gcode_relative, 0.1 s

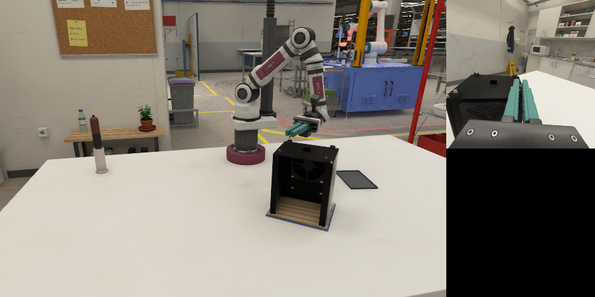R 378 34 227, 67 -74 -2, -74 -67 3, 6. Camera 1206 -345 497, -92 19 -34, 20 98 -1

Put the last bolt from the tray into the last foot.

G91 G1 X-0.1 Y-0.3 Z-1.0 A0.0 B0.0 C0.0 S0.1
